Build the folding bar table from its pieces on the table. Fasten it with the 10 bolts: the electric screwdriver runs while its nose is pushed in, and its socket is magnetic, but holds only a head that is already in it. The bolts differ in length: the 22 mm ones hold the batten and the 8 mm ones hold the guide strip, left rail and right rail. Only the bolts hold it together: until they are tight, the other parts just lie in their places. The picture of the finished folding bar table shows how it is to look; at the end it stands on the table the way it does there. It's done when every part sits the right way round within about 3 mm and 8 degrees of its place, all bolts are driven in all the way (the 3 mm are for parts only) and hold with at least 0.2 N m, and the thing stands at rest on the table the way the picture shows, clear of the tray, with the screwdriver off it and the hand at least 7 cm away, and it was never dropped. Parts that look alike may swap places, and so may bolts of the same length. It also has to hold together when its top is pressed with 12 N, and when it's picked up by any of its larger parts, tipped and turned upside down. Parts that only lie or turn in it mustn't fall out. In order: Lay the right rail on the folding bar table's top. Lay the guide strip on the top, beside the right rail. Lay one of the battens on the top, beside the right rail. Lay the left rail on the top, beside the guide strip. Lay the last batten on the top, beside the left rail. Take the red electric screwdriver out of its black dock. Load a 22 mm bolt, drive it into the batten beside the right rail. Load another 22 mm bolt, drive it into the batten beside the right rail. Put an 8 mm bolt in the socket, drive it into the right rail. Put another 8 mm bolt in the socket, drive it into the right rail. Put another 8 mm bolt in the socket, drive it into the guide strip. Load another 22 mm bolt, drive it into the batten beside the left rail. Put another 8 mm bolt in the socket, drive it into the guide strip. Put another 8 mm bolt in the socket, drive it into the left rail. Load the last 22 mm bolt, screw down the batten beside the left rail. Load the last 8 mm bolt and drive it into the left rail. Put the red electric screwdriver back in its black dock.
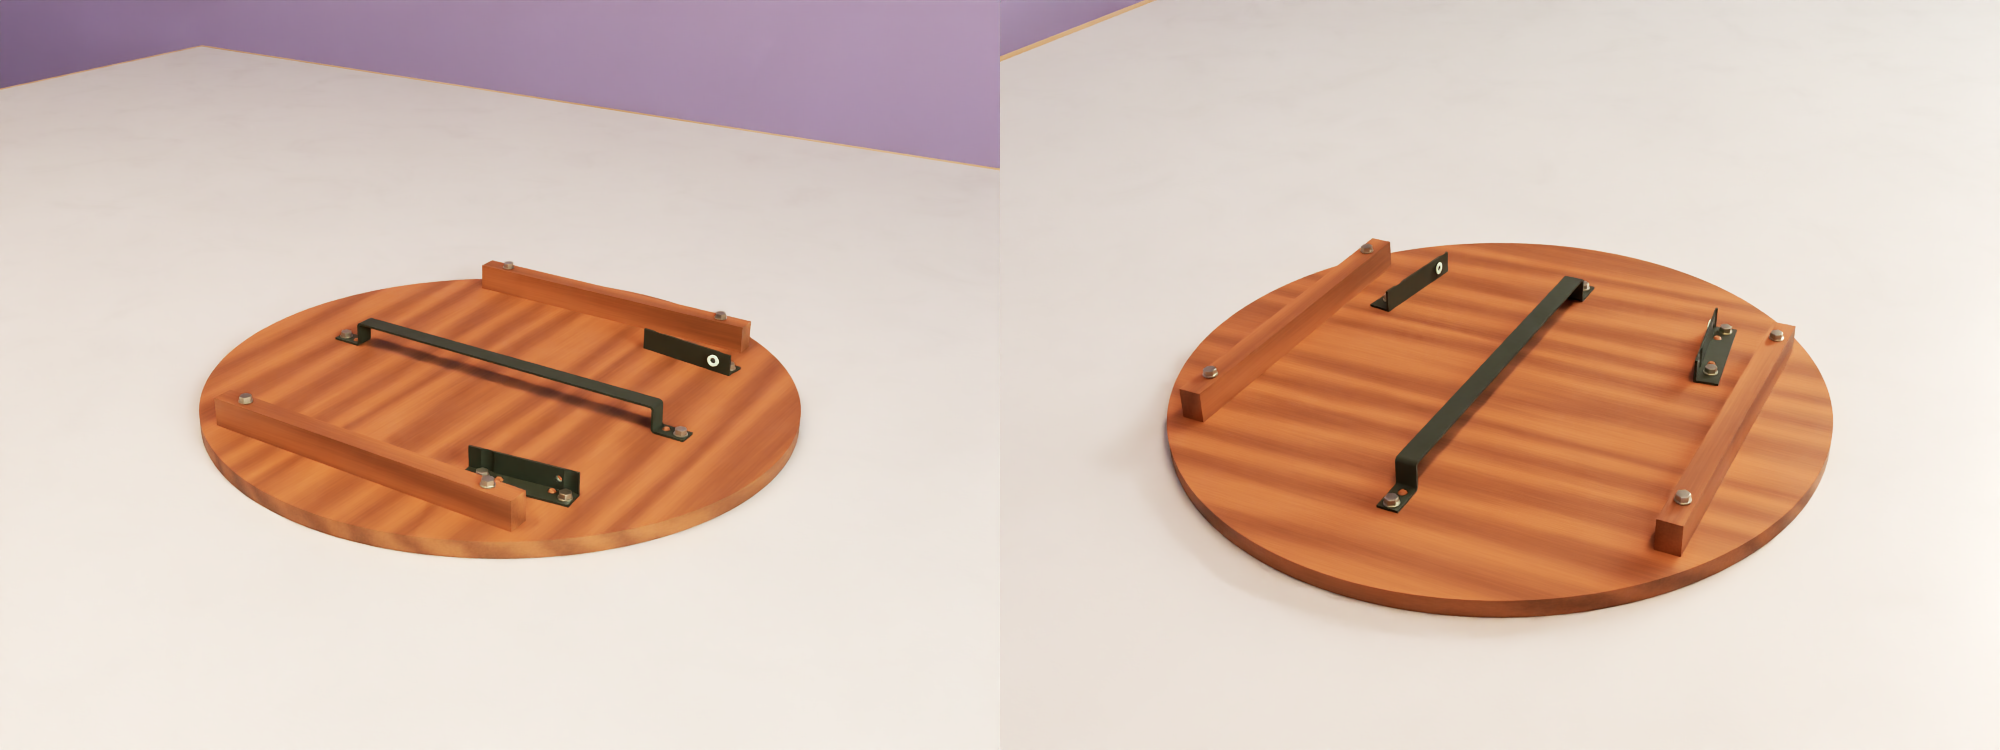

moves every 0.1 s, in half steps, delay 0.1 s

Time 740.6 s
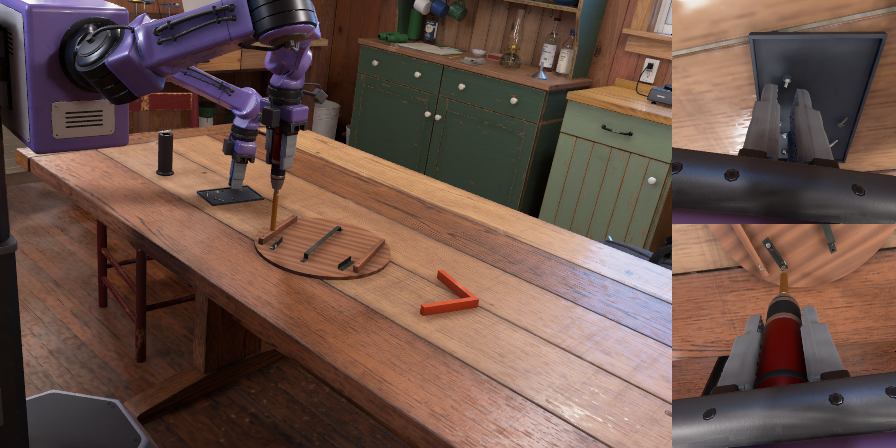C524 R484618580500600500575500434031e483532501 L453664665490599496540501408011e378583672

hold
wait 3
L500500500500500500503
hold
L500500500500500500497
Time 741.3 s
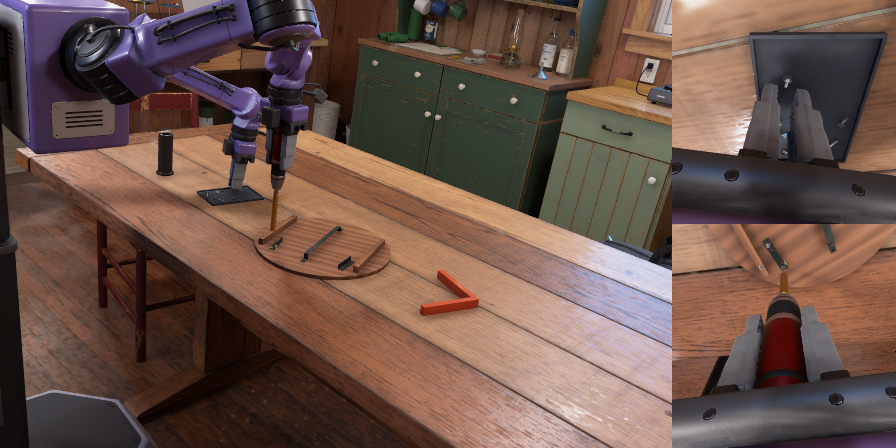C524 R484618580500600500575500434031e483532501 L453664665490599496540501408014e379583672

hold
L498498499
hold
hold
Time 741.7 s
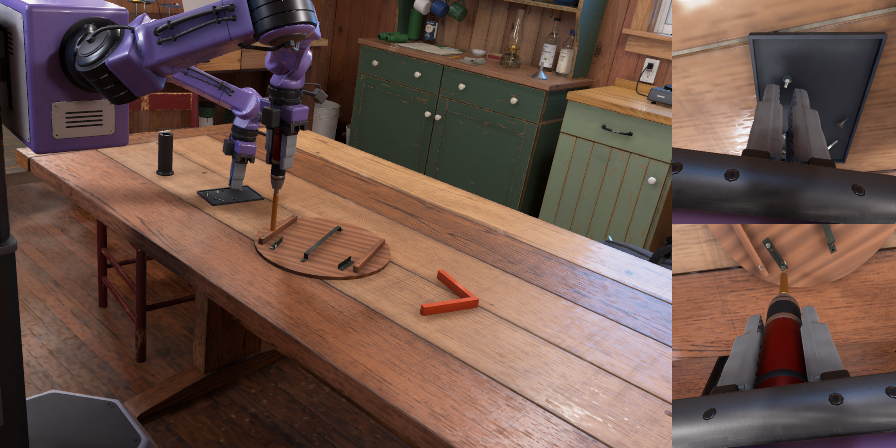C524 R484618580500600500575500434031e483532501 L453664665490599496540501408011e378583672

hold
L500500500
L500500500500500500503
hold
L500500500500500500497
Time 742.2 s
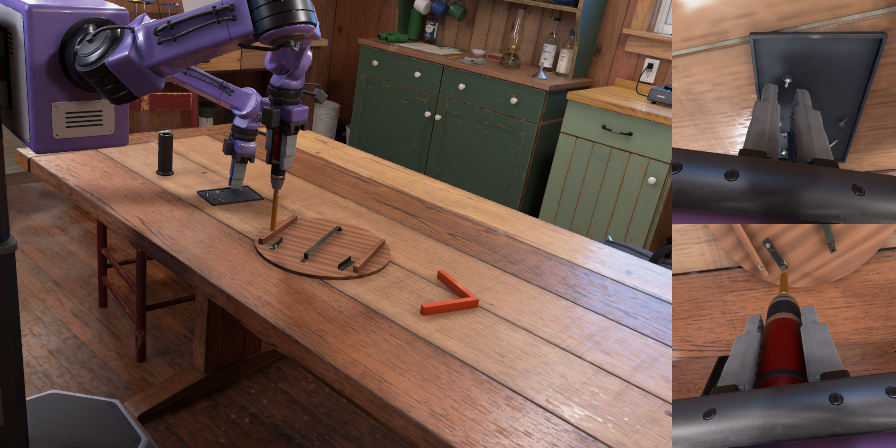C524 R484618580500600500575500434031e483532501 L453664665490599496540501408014e378583672

hold
L500500500500500500497
hold
L498500499500500500503
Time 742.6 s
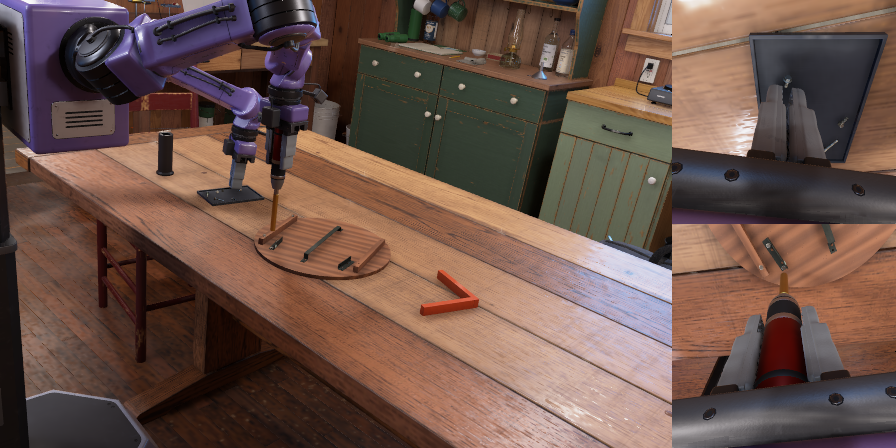C524 R484618580500600500575500434031e483532501 L453664665490599496540501408006e379583672

hold
L498502499
L498508501499502498500
L498512501
